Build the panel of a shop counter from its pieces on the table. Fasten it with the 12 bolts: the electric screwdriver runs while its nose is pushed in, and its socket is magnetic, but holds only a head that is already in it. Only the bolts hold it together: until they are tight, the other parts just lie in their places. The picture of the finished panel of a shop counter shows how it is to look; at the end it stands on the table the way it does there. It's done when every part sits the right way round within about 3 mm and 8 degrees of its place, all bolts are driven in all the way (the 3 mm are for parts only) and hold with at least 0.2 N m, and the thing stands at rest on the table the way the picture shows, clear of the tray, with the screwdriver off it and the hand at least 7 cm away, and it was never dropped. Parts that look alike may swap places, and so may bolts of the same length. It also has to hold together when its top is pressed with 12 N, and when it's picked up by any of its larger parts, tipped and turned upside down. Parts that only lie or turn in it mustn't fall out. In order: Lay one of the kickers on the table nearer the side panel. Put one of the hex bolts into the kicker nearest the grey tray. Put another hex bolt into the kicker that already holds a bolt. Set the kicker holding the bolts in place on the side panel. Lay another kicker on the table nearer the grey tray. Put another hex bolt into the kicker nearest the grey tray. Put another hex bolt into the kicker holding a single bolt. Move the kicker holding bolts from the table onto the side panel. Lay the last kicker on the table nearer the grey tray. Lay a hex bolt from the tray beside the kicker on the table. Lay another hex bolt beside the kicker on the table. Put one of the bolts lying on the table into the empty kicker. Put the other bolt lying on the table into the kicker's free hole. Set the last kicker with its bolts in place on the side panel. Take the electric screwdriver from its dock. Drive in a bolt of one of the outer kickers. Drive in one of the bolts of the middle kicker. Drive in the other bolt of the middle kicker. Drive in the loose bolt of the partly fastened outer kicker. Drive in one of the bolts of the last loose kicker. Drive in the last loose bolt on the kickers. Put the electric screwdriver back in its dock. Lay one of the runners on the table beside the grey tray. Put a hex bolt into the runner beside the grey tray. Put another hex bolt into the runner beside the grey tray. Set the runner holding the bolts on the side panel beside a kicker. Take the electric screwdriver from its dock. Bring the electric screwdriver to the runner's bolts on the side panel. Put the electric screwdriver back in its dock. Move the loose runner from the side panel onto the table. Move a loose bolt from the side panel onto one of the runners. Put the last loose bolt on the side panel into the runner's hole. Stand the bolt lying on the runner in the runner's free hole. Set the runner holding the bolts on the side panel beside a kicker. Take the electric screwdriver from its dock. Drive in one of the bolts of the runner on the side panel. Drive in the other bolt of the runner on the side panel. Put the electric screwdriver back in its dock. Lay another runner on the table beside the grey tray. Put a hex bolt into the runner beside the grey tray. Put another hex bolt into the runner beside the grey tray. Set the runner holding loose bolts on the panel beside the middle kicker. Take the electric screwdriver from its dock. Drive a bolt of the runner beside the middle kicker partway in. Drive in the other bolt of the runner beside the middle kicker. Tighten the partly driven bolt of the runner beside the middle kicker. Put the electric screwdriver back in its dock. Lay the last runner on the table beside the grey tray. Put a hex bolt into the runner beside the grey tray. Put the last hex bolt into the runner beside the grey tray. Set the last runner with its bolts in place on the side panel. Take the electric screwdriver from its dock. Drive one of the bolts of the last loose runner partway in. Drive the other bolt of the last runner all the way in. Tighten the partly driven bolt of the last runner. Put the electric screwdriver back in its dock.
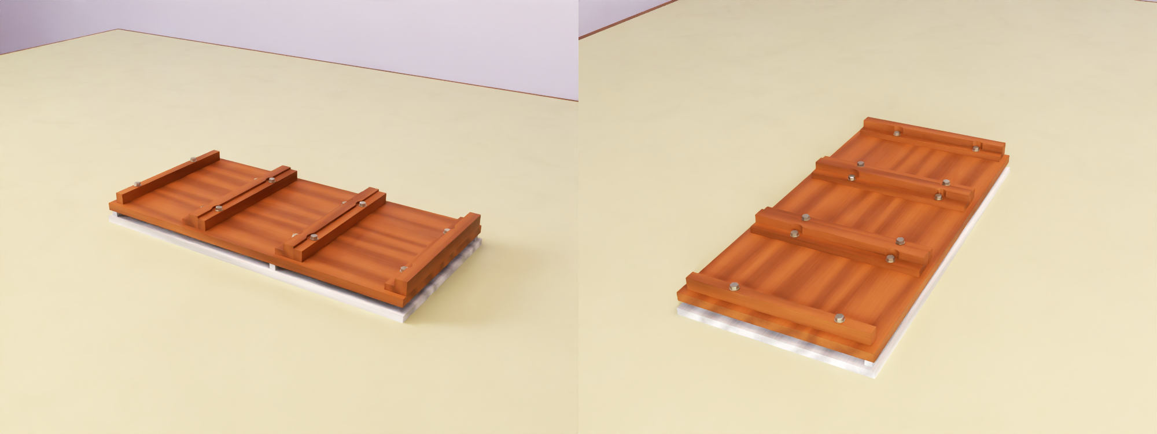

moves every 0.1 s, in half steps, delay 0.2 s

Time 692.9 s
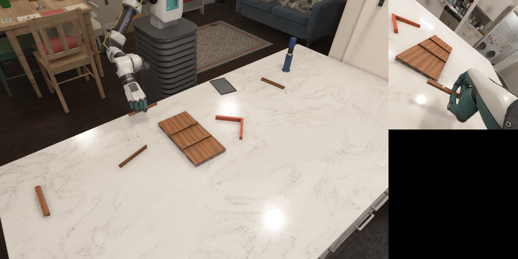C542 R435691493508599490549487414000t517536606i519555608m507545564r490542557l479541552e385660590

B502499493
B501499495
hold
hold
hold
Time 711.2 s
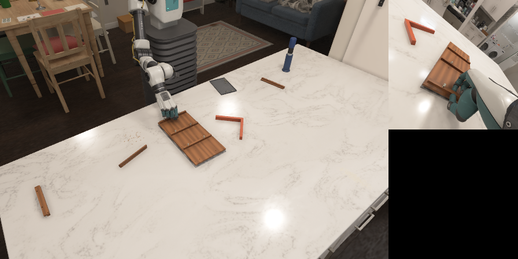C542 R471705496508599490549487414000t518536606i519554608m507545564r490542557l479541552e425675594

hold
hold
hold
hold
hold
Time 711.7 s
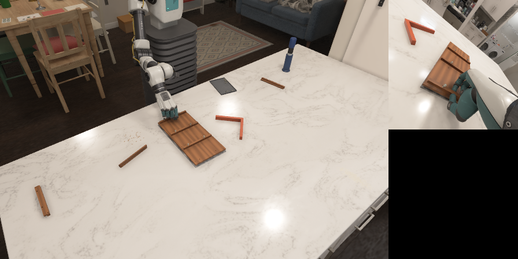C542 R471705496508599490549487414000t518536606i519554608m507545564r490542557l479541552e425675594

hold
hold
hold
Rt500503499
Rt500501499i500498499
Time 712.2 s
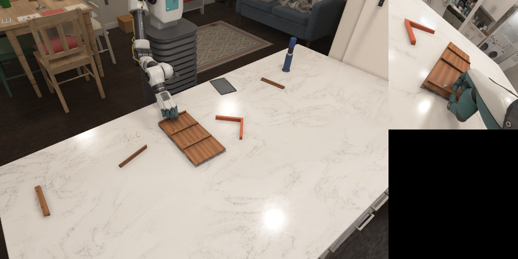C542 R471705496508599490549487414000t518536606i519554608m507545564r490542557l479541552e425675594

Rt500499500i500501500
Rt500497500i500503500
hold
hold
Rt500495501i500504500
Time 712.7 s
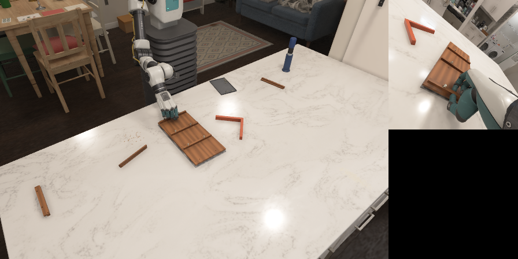C542 R471705496508599490549487414001t518535605i519557608m507545564r490542557l479541552e425675594

R499496503t500495502
R499494503t500494502i499504500m500500501
R501490502t500495502i499503500m500499505r500499504l500499503
R501486502t500496501m500500506r500499505l500499505
R498476501501498502500t500499501m500500506r500499506l500498505
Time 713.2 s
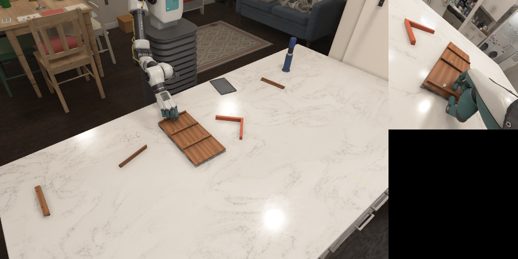C542 R471705496508599490549488414009t518529606i518562608m507544566r490542558l479541553e425675594

R494466501t500499500i499504500m500500505r500499505l500499504
R476462496504496505500t500500499
R456464492508494507500m500499502
R441470488511492508500r500500501l500500501
R436478486511492508500m500500501
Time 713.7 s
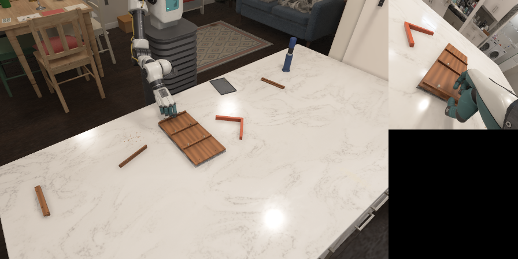C542 R465698494504600494552493415013t518527606i517566608m507544573r490540565l479539559e422672590

R445490490509494509500
R461496496507496506500
R481500502504496503500
hold
hold
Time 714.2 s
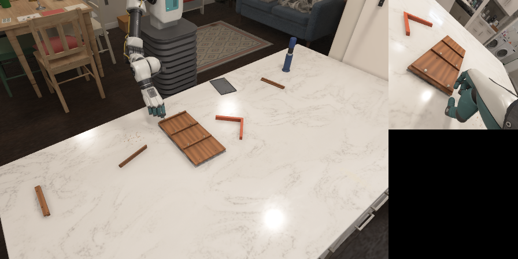C542 R455696492500600500556500417013t518527606i517566608m507544574r490540566l479539560e415667585

hold
hold
hold
hold
hold
R501496502
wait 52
R501494502
R504492505496498502500
R510490507493494503500
R518488514486490504500
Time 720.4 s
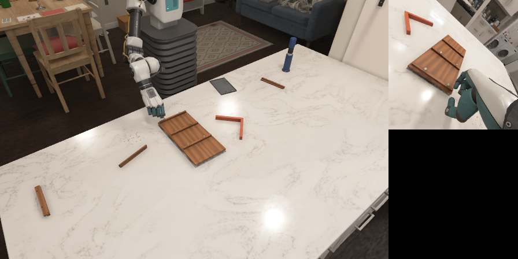C542 R455696492500600500556500417013t518527606i517566608m507544574r490540566l479539560e415667585

R524484518480484505500
R530480521475480507500
R534476522470478507500
R538478524470478507500
R537478527470476507500
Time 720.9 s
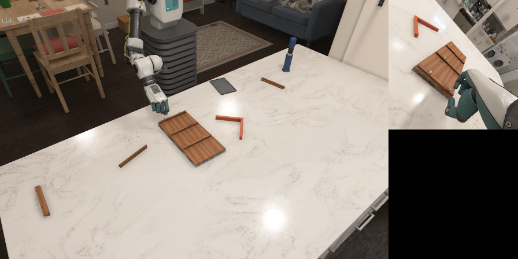C542 R460693495496599484566491425013t518527606i517566608m507544574r490540566l479539560e416672590

R536478525471476509500
R536478525469476510500
R535476523468476508500
R535478523470476507500
R534478522470476507500
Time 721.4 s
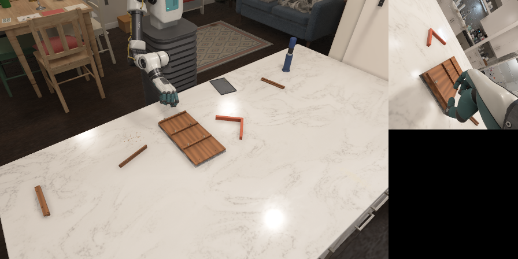C542 R469688499495591459580479444013t518527606i517566608m507544574r490540566l479539560e418678598

R535480523470476507500
R532478522468476508500
R532480522468476508500
R532480522470476507500
R533482524471478509500
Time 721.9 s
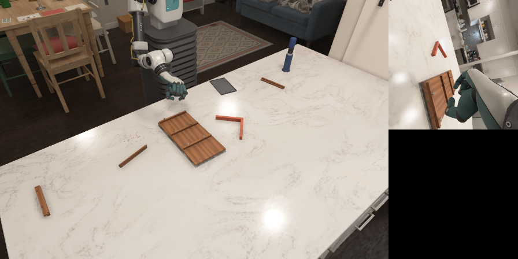C542 R477683503500577436591473468013t518527606i517566608m507544574r490540566l479539560e420682605

R535478523470478507500
R537478523470476507500
R534478522470476507500
R534480522468476508500
R534478522468476508500
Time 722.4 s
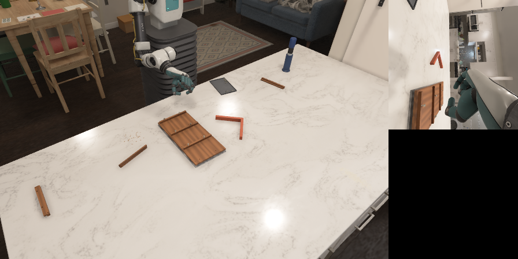C542 R486678508510559420597475493013t518527606i517566608m507544574r490540566l479539560e423684611

R536476521470476507500
R535476519471476509500
R533480518471476509500
R533480518470476507500
R533482518470476507500
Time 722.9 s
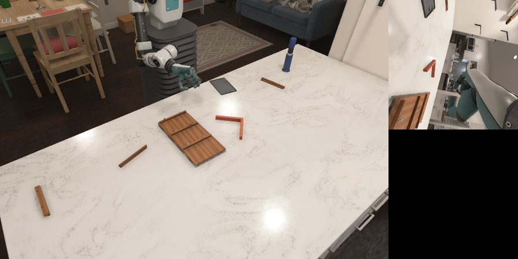C542 R495673512524538411597484519013t518527606i517566608m507544574r490540566l479539560e425685614

R534482517470476507500
R532480516470476507500
R527482516473478508500
R522482514477482506500
R517486512483486506500
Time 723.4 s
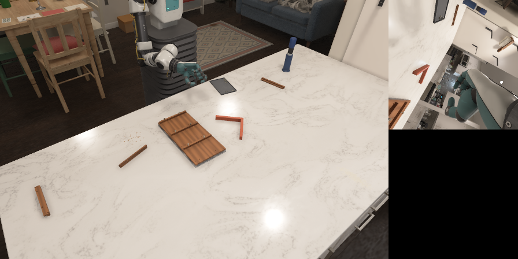C542 R504668516540517410592497540013t518527606i517566608m507544574r490540566l479539560e425685613

R511490508488490503500
R505494506
hold
hold
hold
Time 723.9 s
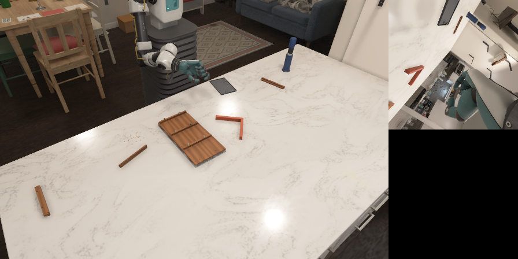C542 R507666518548509412588505548013t518527606i517566608m507544574r490540566l479539560e425685612

R501496502
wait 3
B500501501
B500507504
B499516508
B498526514
B497536519
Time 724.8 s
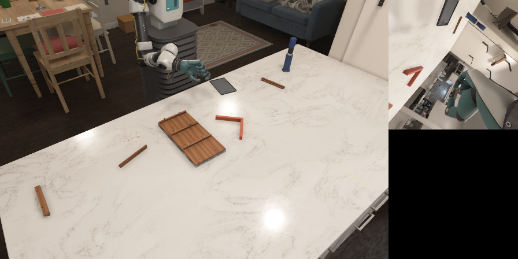C542 R510666519549509413587504549013t518527606i517566608m507544574r490540566l479539560e429685614

B496544524
B496551528
B495557532
B494563534
B494566536
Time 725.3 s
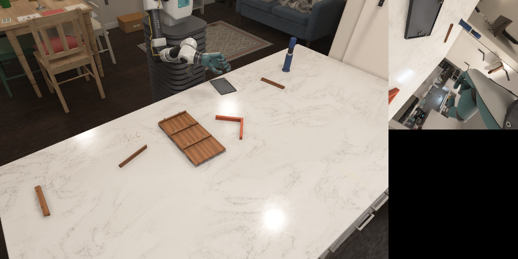C542 R543666542556509418582505557013t518527606i517566608m507544574r490540566l479539560e452685628

B494569537
B494568537
B493569537
B494567537
B494563535
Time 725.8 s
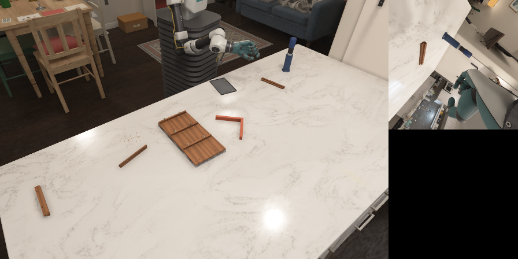C542 R586666580567509426574505567013t518527606i517566608m507544574r490540566l479539560e484685653

B495557531
B495553529
B496546525
B497537520
B498528515
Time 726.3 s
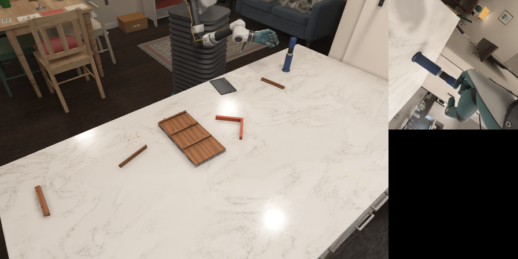C542 R617666616575509434566505575013t518527606i517566608m507544574r490540566l479539560e508685676

B499518510
B499508505
hold
hold
hold
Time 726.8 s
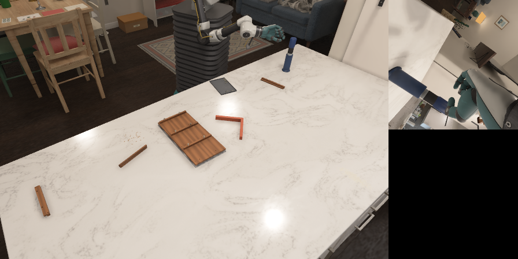C542 R625666627577509436563505577013t518527606i517566608m507544574r490540566l479539560e514684684

hold
hold
hold
hold
hold
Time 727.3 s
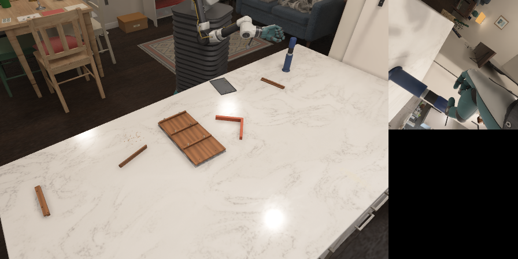C542 R625666627577509436563505577013t518527606i517566608m507544574r490540566l479539560e514685684

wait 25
Rt500499503i500503504m500500502
Rt500490512i498513513m499502517r500498510l500499503
Rt502476518i500528517m498522541r499507535l501497520
Rt498470514i502530511m498544545r498533552l498518544
Rt500471504i503522502m499554531r498560543l492554542
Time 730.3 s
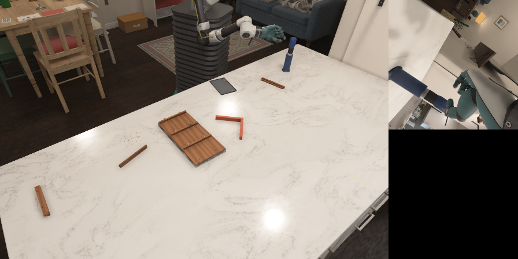C542 R625666627577509436563505577033t518517619i515582622m505546595r490538580l480537566e514685684

Rt497483499i504509499m500541511r499554520l491561522
Ri503505499m500522501r499535502l495541501
Rm500509499r500515498l500518494
Rr500507499l501509496
hold
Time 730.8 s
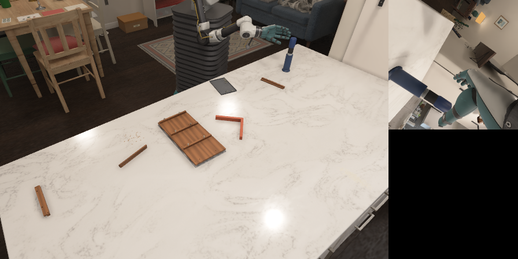C542 R625666627577509436563505577096t515488623i521606624m504605625r488604622l472599605e514685684

Rm500501500
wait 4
R501496502t500505501i500495501m500495500r500495500l500497502
R505496496
R512498488t500505501i500495501m500495500r500495500
R522498472500502500500t500506501m500499500r500497500l500498501
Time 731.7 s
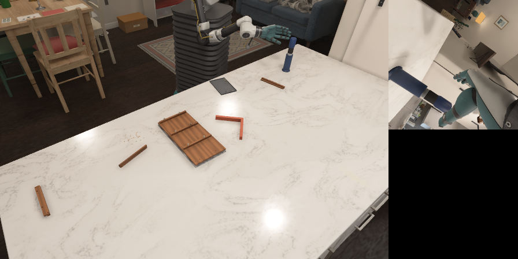C542 R626666627577509436563505577095t515492624i521601625m504603625r488603622l472602604e515684684

R532500461500504500500t500501500i500499500m500498500
R541500450
R546504448500502500500
R548504447
R546504452
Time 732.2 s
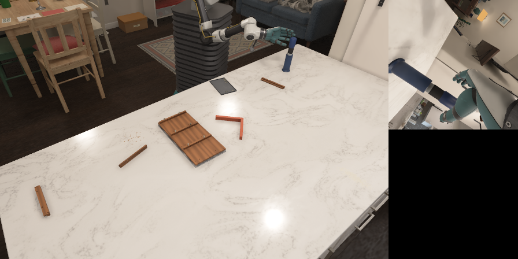C542 R633667617576509435565505576090t516494624i521599625m504600625r488600622l472600605e523679677

R539502460
R532500470
R526498479
R520494486
R512496492
